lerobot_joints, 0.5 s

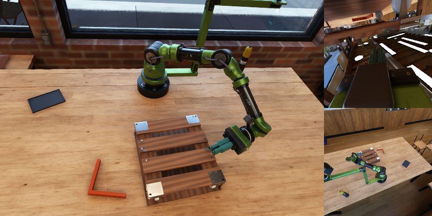R joints -57 68 -25 64 -91 116 -92, 471 175 129, 33 -94 -7, 94 33 -1, 6. Camera 837 -120 778, -66 14 -74, 12 99 8
{"j1.pos": -57.0, "j2.pos": 68.3, "j3.pos": -25.5, "j4.pos": 63.8, "j5.pos": -90.8, "j6.pos": 116.2, "j7.pos": -92.4, "grip.pos": 6}

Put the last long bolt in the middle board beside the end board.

{"j1.pos": -56.5, "j2.pos": 70.0, "j3.pos": -22.7, "j4.pos": 63.9, "j5.pos": -94.9, "j6.pos": 117.2, "j7.pos": -90.4, "grip.pos": 0}
